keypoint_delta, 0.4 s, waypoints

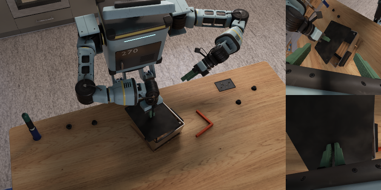R 15 1359 939, 0 100 0, 85 0 53, 8. L 195 1211 1058, -78 58 -25, 32 71 63, 110. Base. Camera 2300, -2 79 62, 100 2 0

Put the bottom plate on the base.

R526528517506499502492499497 L500500500
